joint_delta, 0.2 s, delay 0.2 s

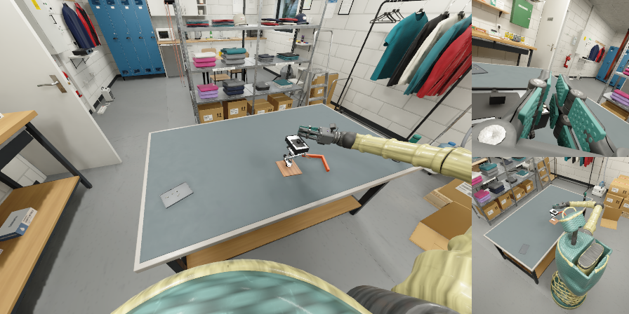R joints 108 76 49 88 24 -55 61, 778 -485 239, 50 87 2, 87 -50 0, 11. Torso joints 604. Base. Head -10 42. Camera 133 -16 699, 73 -13 -67, -17 -99 0

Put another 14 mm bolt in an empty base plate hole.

R501501500500499500501509 B500500500 E499500
